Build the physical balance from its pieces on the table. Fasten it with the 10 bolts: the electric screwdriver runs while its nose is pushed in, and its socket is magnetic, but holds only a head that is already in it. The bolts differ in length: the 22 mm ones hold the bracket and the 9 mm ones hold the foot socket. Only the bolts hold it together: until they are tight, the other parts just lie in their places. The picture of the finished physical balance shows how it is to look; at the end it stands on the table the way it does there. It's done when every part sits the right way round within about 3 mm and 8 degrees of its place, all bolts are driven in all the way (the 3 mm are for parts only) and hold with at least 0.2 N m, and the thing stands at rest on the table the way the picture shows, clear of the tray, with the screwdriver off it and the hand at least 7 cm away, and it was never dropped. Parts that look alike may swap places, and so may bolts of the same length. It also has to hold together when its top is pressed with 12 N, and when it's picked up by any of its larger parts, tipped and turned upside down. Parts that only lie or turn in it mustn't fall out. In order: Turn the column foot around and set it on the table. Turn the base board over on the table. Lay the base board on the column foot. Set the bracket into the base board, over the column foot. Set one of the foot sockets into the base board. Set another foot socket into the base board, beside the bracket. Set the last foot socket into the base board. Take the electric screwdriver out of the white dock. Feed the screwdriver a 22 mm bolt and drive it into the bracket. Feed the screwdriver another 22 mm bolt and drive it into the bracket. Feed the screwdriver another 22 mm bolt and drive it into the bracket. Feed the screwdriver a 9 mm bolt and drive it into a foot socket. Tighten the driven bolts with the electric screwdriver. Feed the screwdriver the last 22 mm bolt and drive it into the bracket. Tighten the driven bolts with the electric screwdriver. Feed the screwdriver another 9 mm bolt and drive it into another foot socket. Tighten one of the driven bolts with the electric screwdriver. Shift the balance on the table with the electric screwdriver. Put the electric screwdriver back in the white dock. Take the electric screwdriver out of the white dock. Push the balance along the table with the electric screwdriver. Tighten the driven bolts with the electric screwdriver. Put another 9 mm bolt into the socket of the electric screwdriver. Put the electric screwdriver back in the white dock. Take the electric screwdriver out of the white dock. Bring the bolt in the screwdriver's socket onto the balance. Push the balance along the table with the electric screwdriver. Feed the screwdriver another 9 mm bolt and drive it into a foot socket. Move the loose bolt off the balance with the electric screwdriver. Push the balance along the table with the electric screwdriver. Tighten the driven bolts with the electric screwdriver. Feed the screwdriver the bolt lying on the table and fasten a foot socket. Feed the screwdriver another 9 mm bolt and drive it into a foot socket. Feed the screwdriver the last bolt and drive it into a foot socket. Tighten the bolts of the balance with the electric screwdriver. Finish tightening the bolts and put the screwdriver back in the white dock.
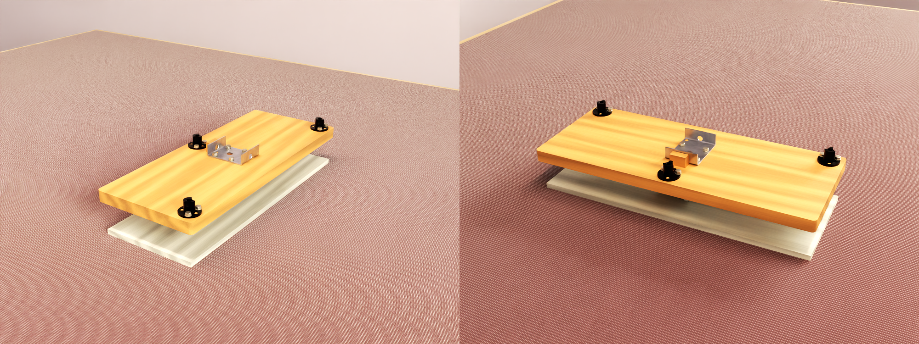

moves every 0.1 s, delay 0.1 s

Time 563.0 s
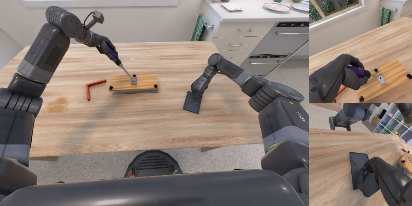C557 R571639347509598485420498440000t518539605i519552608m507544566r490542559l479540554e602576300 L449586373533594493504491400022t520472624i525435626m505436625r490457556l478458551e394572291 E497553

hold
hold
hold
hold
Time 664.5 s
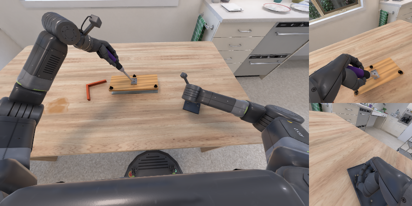C558 R560637350488595529591499541000t518539606i519551608m507544566r490541559l479541554e611587288 L454584365542591493505490401023t515472624i523434625m506434624r490457556l478459551e394578288 E497553

R468497491501477502500e502496501 L522512468494496483500
R467498490501476502500 L519518468493496481500
R466499490501475502500 L515527470493495479500
R466500491501474501500 L512535471493495478500e489530459
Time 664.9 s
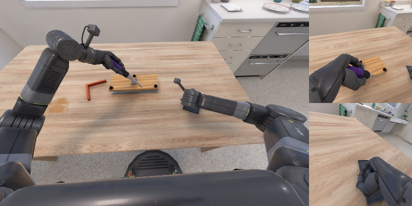C558 R549636347479594525577500564000t518539606i519551608m507544566r490541559l479541554e612586288 L462589354559580489507482402023t515472624i523434625m506434624r490457556l478459551e392585281 E497553

R465500491501475501500 L509540473493495479500
R465499491501475502500 L508540476494496480500
R465499490501475502500e498497504 L507539481497497482500
R466498491501475502500 L507535485499499485500
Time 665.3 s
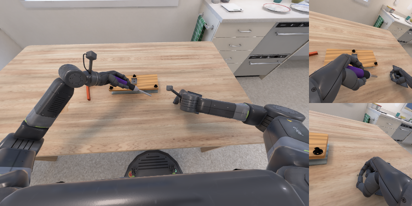C557 R532636343469594516546500589000t518539606i519551608m507544566r490541559l479541554e611586289 L468606343582555488506470405023t515472624i523434625m506434624r490457556l478459551e388600261 E497553

R468499492501476502500 L507529491502500489500
R470501492501478502500 L507524495504501491500
R475503493501482501500 L506521497505502493500
R481505495501486501500 L505520498506502494500
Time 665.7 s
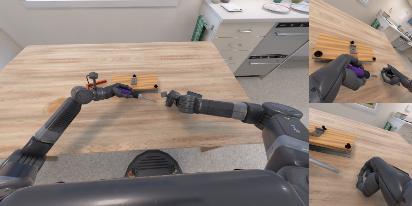C558 R517636336463593506515499599000t518539606i519551608m507544566r490541559l479541554e607585288 L468617336590542489501472404023t515472624i523434625m506434624r490457556l478459551e389606248 E497553

R488505497501491501500 L505518499506502495500
R495505498501495501500e499499501 L505514499505502496500
L504509499503502497500
R500500499 L502506500502501498500
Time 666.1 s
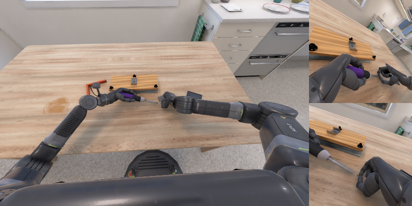C558 R512638335462592503503498600000t518539606i519551608m507544566r490541559l479541554e606585288 L470623335592537489497479402023t515472624i523434625m506434624r490457556l478459551e392609246 E497553

L501503500
hold
hold
hold
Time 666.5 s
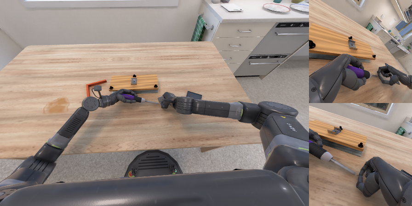C557 R515639339462592503504498600000t518539606i519551608m507544566r490541559l479541554e608586292 L474626340593536488495480402023t515472624i523434625m506434624r490457556l478459551e395611250 E497553

hold
hold
hold
Li499512496
hold
Lt503479493
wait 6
R501500499 L501498499
R501501500 L502498498
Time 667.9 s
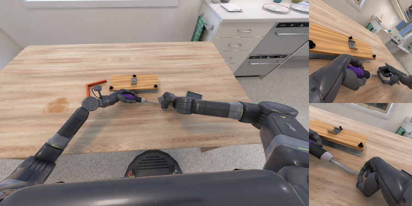C557 R515639339462592503504498600000t518539606i519551608m507544566r490541559l479541554e608586292 L474626340593536488495480402023t515472624i524434625m506434624r490457556l478459551e395611250 E497553

R501502500 L503499498
R501500500499500499500 L503500498501500499500
L501500499
R500499500500500500500 L500500499
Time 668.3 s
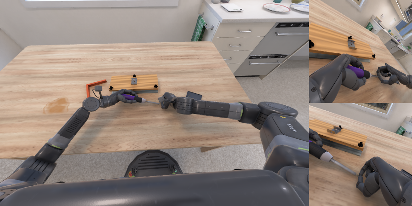C557 R515640339462593502504499600000t518539606i519551608m507544566r490541559l479541554e608586292 L475626339593535488495481402023t515472624i524434625m506434624r490457556l478459551e396612249 E497553

hold
R500499499
hold
hold
hold
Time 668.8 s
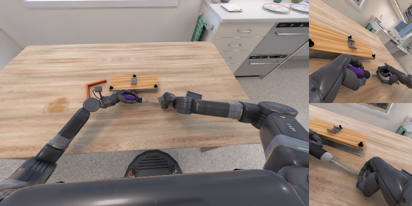C557 R515640339462593502504499600000t518539606i519551608m507544566r490541559l479541554e608586292 L475627339593535489495481402023t515472624i524434625m506434624r490457556l478459551e396612249 E497553

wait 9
Rt500503499 Lt503479493
R499499499t500503498r499501499
R497499499t500504498i501497498m500500499
R496499499
R497499499r500500499l500500499
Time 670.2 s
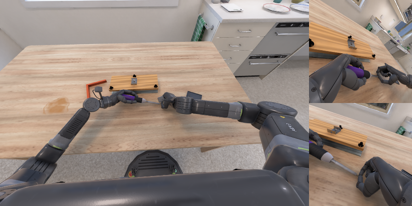C557 R514640339462593502504499600000t518539606i519551608m507544566r490542559l479541553e608586292 L475627339593535489495481402023t515472624i524434625m506434624r490457556l478459551e396612249 E497553

R498499499
hold
R499498499
R499498500
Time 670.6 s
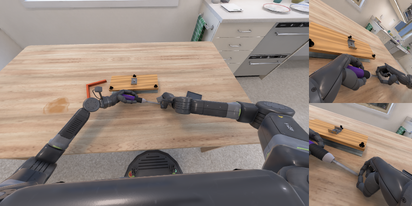C557 R513640339462593502504499600000t517539606i520552608m507544565r490542558l478541553e607587293 L474627339593535489495481402023t515472624i524434625m506434624r490457556l478459551e396612249 E497553

R499497500
hold
hold
R499498498
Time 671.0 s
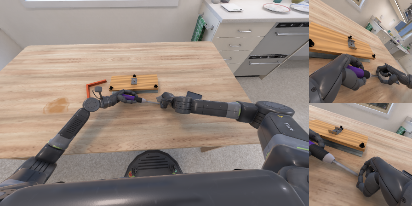C557 R513640339462593502504499600000t517539606i520552608m507544565r490542558l478541553e607587293 L474627339593535489495481402023t515472624i524434625m506434624r490457556l478459551e396612249 E497553

R499499498
R499500499
hold
R499501499
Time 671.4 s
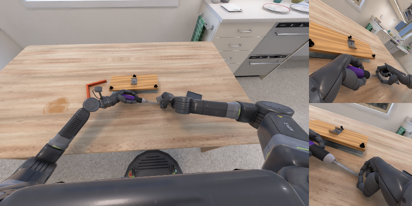C557 R513640339462593502504499600000t517539606i520552608m507544565r490542558l478541553e607587293 L474627339593535489495481402023t515472624i524434625m506434624r490457556l478459551e396612249 E497553

hold
hold
Rt501503499
hold
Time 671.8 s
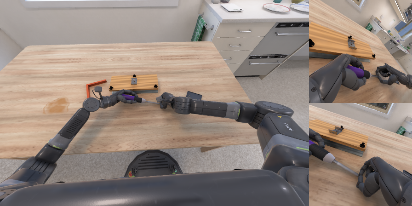C557 R513640339462593502504499600000t517539606i520552608m507544565r490542558l478541553e606587293 L474627339593535489495481402023t515472624i524434625m506434624r490457556l478459551e396612249 E497553

hold
hold
L501499500496499501500
L501499500491497501500i498512496
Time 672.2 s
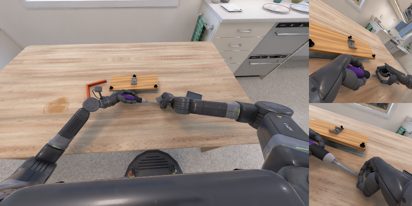C557 R513640339462593502504499600000t517539606i520552608m507544565r490542558l478541553e606587293 L474627339593535488495481402023t515472624i524434625m506434624r490457556l478459551e396612250 E497553

L501499500485495501500
L501499499481494501500
R499498499 L501500500478493501500
L502500500477493501500
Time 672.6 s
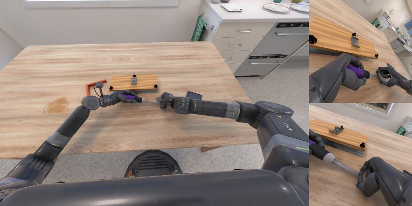C557 R513640339462593502504499600000t517539606i520552608m507544565r490542558l478541553e606587293 L474627339593534487501464407023t515472624i523434625m506434624r490457556l478459551e394610252 E497553

R500500500 L501500500477492501500
L501499499477492501500m500507498
R500499499t501503498 L501499499478493501500
R500498499 L500499500478493501500
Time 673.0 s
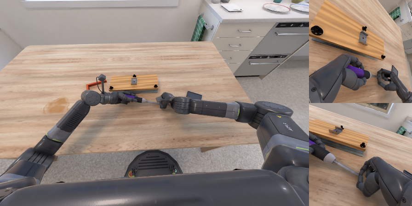C557 R513640339462592502504499600000t517539606i520552608m507544565r490542558l478541553e606587293 L474627339594530487510436424023t515472624i523434625m506434624r490457556l478459551e394608257 E497553

R499499499 L500499500477493501500
R499498499 L501499499477493501500
L501499499479494501500
L501499499483495501500
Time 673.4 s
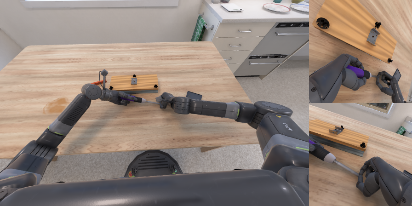C557 R512640339462593502504499600000t518539606i520552608m507544565r490542558l478541553e606587293 L474627339595527488517416448023t515472624i523434625m506434624r490457556l478459551e396606263 E497553

R499498499 L501499499494498501500m500508497
L501498499506502501500
R499497499 L501499499516505500500
L501499499521507500500
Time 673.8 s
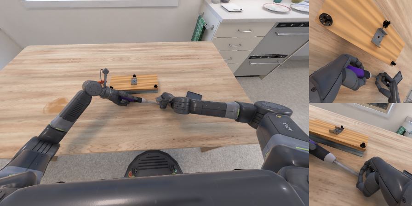C557 R512640338462593502504499600000t518539606i520552608m507544565r490542558l478541553e606587293 L474627339596526488519411458023t515472624i523434625m506434624r490457556l478459551e396605265 E497553

L501499499523507500500
L501498499523507500500
R499499500 L502498499523507500500
L502498499523507500500
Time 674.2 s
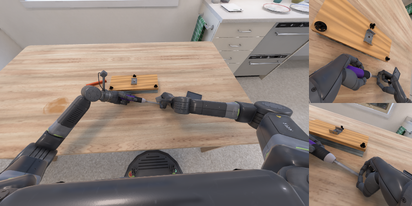C557 R512640339462593502504499600000t518539606i520552608m507544565r490542558l478541553e606587293 L474627339595529487513427433023t516472624i523434625m506434624r490457556l478459551e395607260 E497553

L501499499524507500500
R499499499 L501499499524507499500
L501499498523507499500
L501499499523507499500
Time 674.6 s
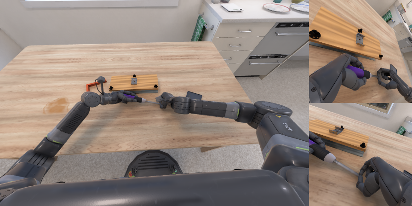C557 R512640339462593502504499600000t518539606i520552608m507544565r490542558l478541553e606587293 L474627340594533487504452412023t516472624i523434625m506434624r490457556l478459551e395609254 E497553

L501499499520506500500
L502499499516505500500
L502498499510503500500t502479493
hold
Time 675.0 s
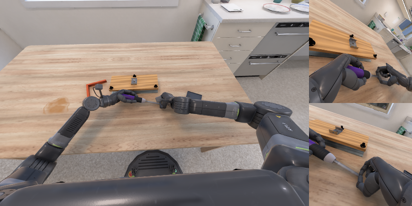C557 R512640339462593502504499600000t518539606i520552608m507544565r490542558l478541553e606587293 L474627340593535488496477403023t516472624i523434625m506434624r490457556l478459551e396612250 E497553

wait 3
R500499499t501503499i500497499
R501499499t501502499i500498499m500500501r500500501l500500501
R502499499
R505499499m500500502r500499502l501500502 L501499499
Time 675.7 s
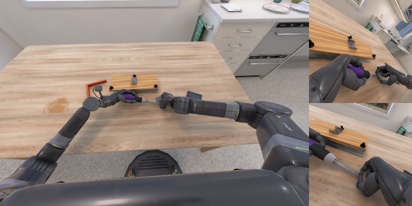C557 R512640339462592502504499600000t518539606i519552608m507544566r490542558l478541553e606587293 L474626340593535488495481402023t515472624i523434624m506434624r490457556l478459551e396612250 E497553

R507499499m500500502
R509499499t500501499m500499503r500500502l501499502
R510498499i500499499r500500502
R509498499t499500500
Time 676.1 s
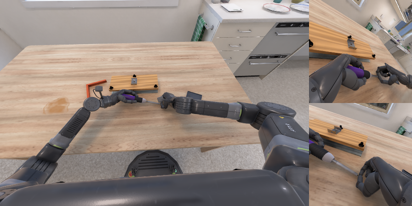C557 R515640339462592502504499600000t519539606i519551607m507544568r490541560l479540555e608587292 L475627339593535488495481402023t515472624i523434625m506434624r490457556l478459551e396612250 E497553

R507499499m500500501l500500501
R500499499r500500501
Ri500499500
Rm500500501
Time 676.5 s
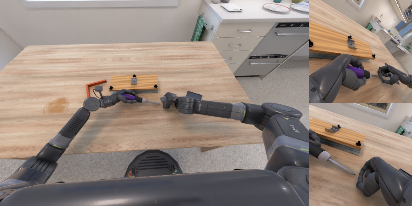C557 R517640339462592502504499600000t518539606i519551607m507543570r490541562l479540556e610586290 L475627340593535488495481402023t515472624i523434625m506434624r490457556l478459551e396612250 E497553

hold
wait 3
R501499499
hold
R502499499l500500501
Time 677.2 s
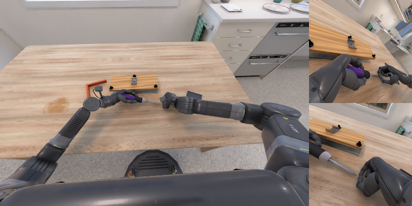C557 R517640339462593502504499600000t518539606i519551608m507543570r490541563l479540556e610586291 L475627340593535488495481402023t515472624i523434625m506434624r490457556l478459551e396612250 E497553

hold
hold
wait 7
Li498511496
hold
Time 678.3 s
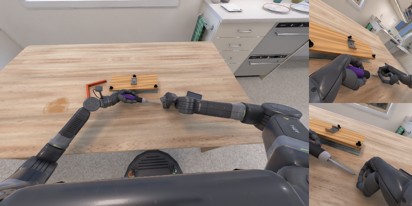C557 R517640339462593502504499600000t518539606i519551608m507543570r490541563l479540557e610586290 L475627340593535488495481402023t515472624i523434625m506434624r490457556l478459551e396612250 E497553

hold
hold
Lt502479493
hold
Li499511497
